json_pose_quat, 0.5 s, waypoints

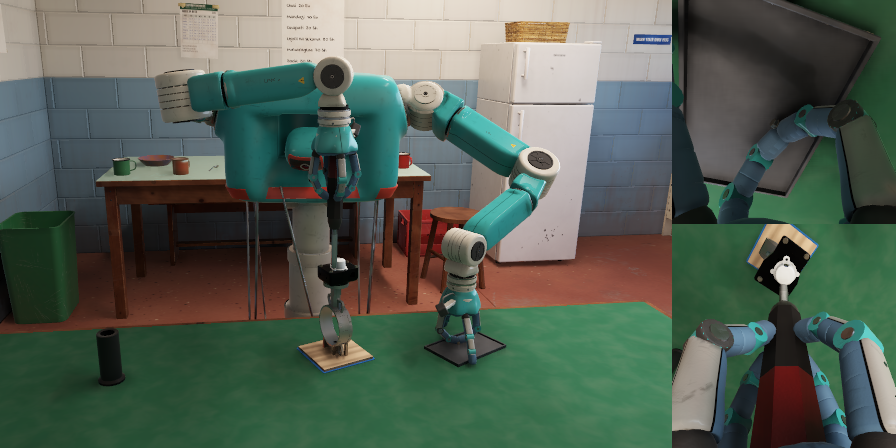R 426 27 342, -2 2 -100, 97 24 -1, 21, tips 0 -17 123, 18 0 122, 0 18 123, -16 0 123. L 387 294 6, 0 0 -100, 8 -100 0, 0, tips 0 4 111, 86 0 116, 0 -5 111, -87 0 116. Base. Camera 1522 -62 587, -96 8 -27, 8 100 1
{"right": {"position": [0.426, 0.027, 0.342], "rotation": [0.013, -0.617, -0.787, -0.001], "gripper": 0.021, "thumb": [0.000, -0.017, 0.123], "index": [0.018, 0.000, 0.122], "middle": [0.000, 0.018, 0.123], "ring": [-0.016, 0.000, 0.123]}, "left": {"position": [0.387, 0.294, 0.006], "rotation": [0.001, -0.999, -0.039, 0.000], "gripper": 0.000, "thumb": [0.000, 0.004, 0.111], "index": [0.086, 0.000, 0.116], "middle": [0.000, -0.005, 0.111], "ring": [-0.087, 0.000, 0.116]}, "base": [0.000, 0.000, 0.000]}

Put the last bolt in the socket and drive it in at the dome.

{"right": {"position": [0.426, 0.026, 0.339], "rotation": [0.014, -0.617, -0.787, 0.000], "gripper": 0.006, "thumb": [0.000, 0.002, 0.111], "index": [-0.012, 0.007, 0.102], "middle": [0.001, -0.013, 0.102], "ring": [0.011, 0.007, 0.106]}, "left": {"position": [0.387, 0.295, 0.004], "rotation": [0.001, -0.999, -0.039, -0.001], "thumb": [0.000, 0.000, 0.108], "index": [0.088, 0.000, 0.115], "middle": [0.000, 0.001, 0.107], "ring": [-0.089, 0.000, 0.115]}}
